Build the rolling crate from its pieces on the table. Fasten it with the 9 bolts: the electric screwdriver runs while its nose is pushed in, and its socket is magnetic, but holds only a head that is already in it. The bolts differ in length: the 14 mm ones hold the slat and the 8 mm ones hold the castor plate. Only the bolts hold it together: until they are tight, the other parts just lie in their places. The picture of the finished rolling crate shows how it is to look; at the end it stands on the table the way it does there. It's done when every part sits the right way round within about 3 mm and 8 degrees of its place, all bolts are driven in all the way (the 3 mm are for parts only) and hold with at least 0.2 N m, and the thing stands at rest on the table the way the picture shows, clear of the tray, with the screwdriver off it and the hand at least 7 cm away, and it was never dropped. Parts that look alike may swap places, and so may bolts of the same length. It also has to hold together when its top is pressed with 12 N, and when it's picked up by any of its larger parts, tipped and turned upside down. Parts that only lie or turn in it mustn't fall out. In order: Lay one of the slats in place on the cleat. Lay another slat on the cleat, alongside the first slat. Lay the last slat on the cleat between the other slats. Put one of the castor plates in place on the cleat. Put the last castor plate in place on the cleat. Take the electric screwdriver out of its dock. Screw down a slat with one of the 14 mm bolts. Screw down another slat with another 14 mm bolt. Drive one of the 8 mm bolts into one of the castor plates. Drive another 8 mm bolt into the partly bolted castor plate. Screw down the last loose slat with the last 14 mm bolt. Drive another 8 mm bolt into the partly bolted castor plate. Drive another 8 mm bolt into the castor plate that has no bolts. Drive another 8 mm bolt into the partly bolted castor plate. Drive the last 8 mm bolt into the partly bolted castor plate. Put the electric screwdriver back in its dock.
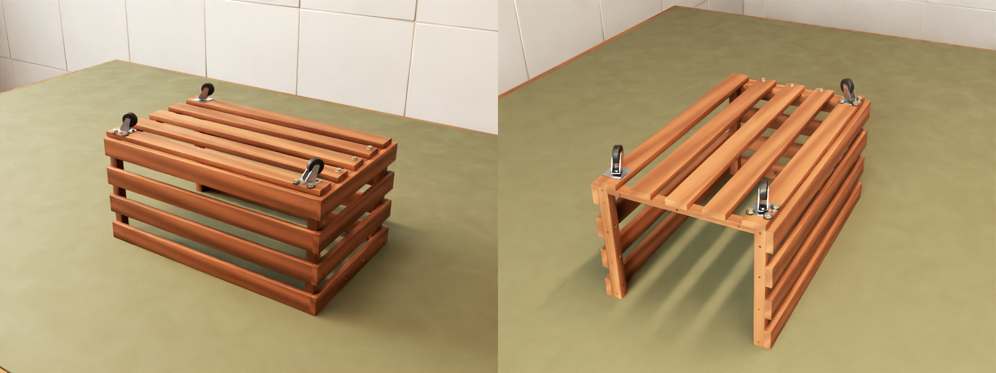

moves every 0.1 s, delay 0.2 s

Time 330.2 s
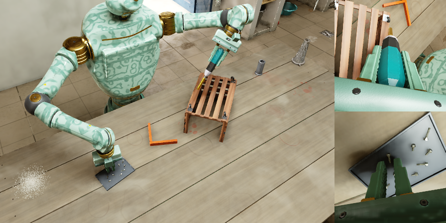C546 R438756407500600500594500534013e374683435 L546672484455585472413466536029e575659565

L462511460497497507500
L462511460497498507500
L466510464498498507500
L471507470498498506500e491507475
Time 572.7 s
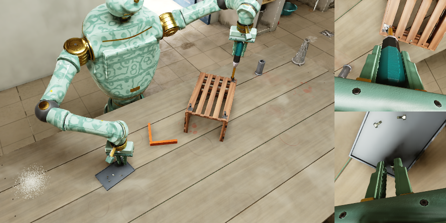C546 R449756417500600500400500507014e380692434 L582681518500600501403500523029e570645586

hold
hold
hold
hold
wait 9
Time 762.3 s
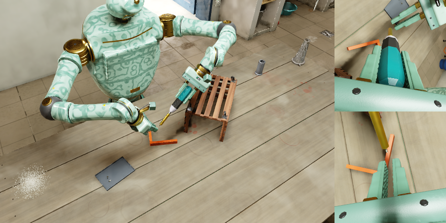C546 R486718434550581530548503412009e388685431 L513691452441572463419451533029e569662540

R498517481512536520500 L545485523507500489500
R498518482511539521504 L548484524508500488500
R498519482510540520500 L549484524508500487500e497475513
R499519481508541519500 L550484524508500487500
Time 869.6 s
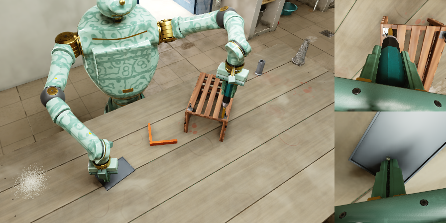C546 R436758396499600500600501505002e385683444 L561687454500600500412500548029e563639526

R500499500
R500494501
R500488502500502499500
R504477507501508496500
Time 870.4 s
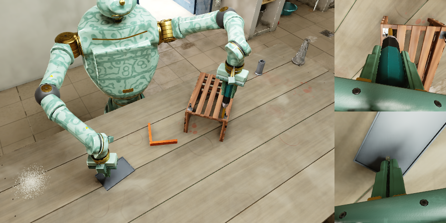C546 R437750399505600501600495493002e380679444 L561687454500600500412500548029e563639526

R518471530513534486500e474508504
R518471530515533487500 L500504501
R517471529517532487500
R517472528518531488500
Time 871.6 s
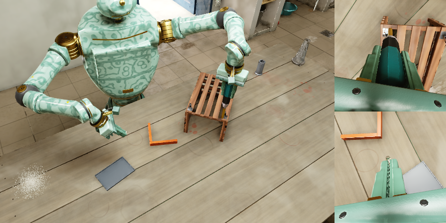C546 R455719428556581517530499405002e359685448 L561688454500600500412500548029e564640526

hold
hold
L500504501
hold
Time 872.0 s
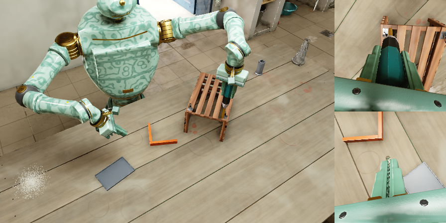C546 R455719428557580517529500404002e358685448 L561688454500600500412500548029e563640526

L500504501
hold
hold
hold
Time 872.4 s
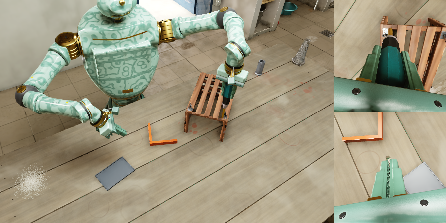C546 R455719428557580517529500404002e358685448 L561688454500600500412500548029e564640526

hold
hold
hold
hold
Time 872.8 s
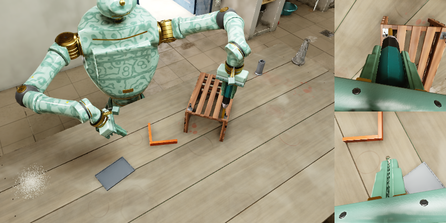C546 R455719428557580517529500404002e358685448 L561688454500600500412500548029e564640526

hold
hold
hold
hold
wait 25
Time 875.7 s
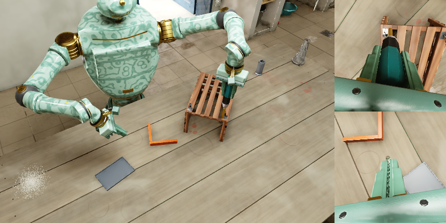C546 R455719428557580517529500404002e358685448 L561688454500600500412500548029e564640526

hold
hold
hold
hold
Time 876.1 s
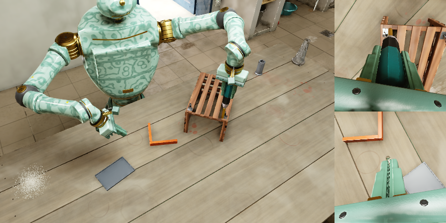C546 R455719428557580517529500404002e358685448 L561688454500600500412500548029e564640526

hold
hold
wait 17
L499501503499500499500
L498499505497500498500
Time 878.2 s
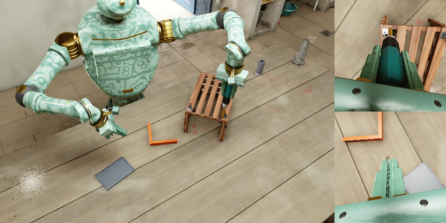C546 R455719428557580517529500404002e358685448 L561688454500600500412500548029e564640526

L496500509494500496500
L494501512491500495500e511502525
L493502514490500493500
L492502514489500493500
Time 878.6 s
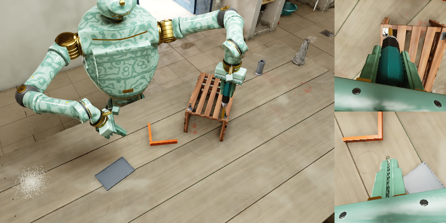C546 R455719428557580517529500404002e358685448 L560687456504600495412506547029e566640531

L492503513490500493500
L492503512491501494500
L493503510492501495500
L495501508494500497500
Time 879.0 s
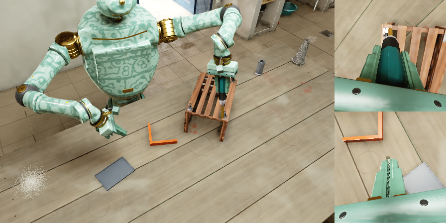C546 R455719428557580517529500404002e358685449 L557688461514597478414522545029e570643542

L497499505497500499500e503508505
L498497503
L499495502
L499492502
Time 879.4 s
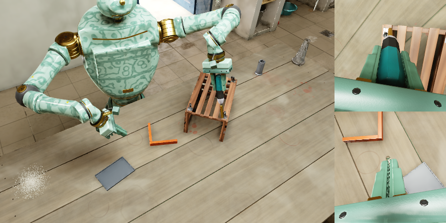C546 R455719428557580517529500404002e358685448 L555689464519593469415531543029e573647547

L497488502
L495485502
R500500501 L484484497500500504500
L470485492500501510500
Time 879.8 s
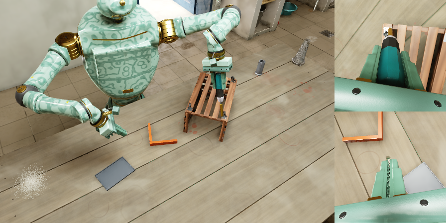C546 R455719428557580517529500404002e358685448 L554686465519593470415531543029e572646547

L459492486500502514500
L455500483500503516500
L453503481501503517500
L453502480501503518500
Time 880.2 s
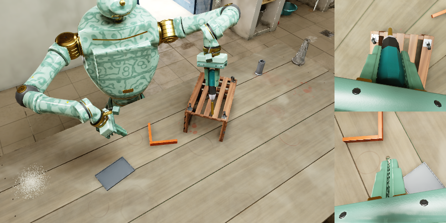C546 R455719428557580517529500404002e358685448 L543681461507595470413520544029e570643542

L453501480501503518500
L453500480501503518500
L454500480501503518500
L454501480502503518500
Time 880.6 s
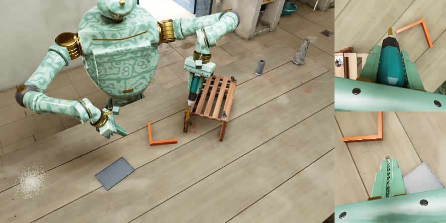C546 R455719428557580517529500404002e358685448 L523683453481594473412497548029e568645531

L453501480502503518500e489510473
L452501481502502518500
L454501482502502517500
L457502484501502516500
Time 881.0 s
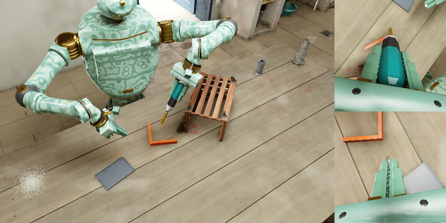C546 R455719428557580517529500404002e358686448 L504683444457587477419473552029e563649519

L463507488501502512500
L471512491500501507500
L481512495
L489509498500500501500
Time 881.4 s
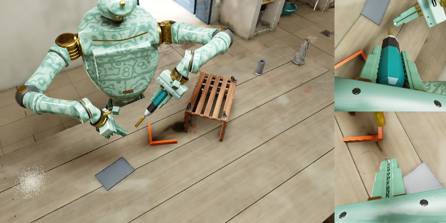C546 R455719428557580517529500404002e358686448 L486686437438577481428455553029e558655508

L496504500500500501500
L499501501
hold
hold
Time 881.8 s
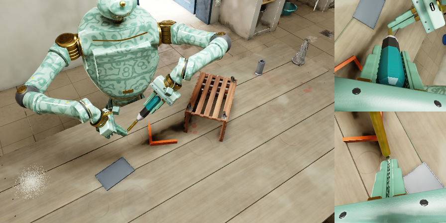C546 R455719428557580517529500404002e358686448 L480690436436575482429453553029e556658505

hold
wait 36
L499500500
L498501500
L499501501
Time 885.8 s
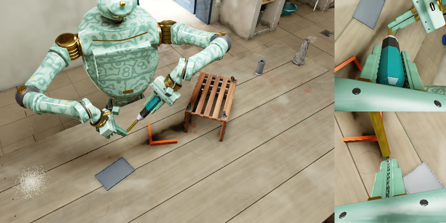C546 R455719428557580517529500404002e358686448 L480690436436575481429453553029e557658505

L499501501
hold
L499500501
L499500501
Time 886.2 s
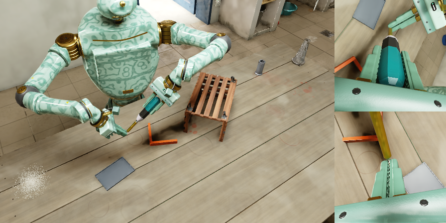C546 R455719428557580517529500404002e358686448 L480691436436575481429453553029e556659505

L499500501
hold
R500498501
hold
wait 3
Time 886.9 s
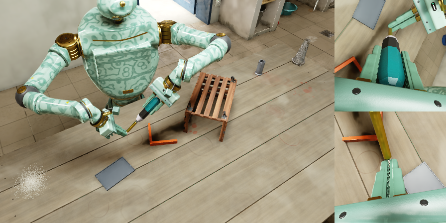C546 R455719428557581517529500404002e358686448 L479691436436575481429453553029e556659505

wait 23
L498501500
L496502499
L495504499
L495504500
L496503500
R502497501500500499500
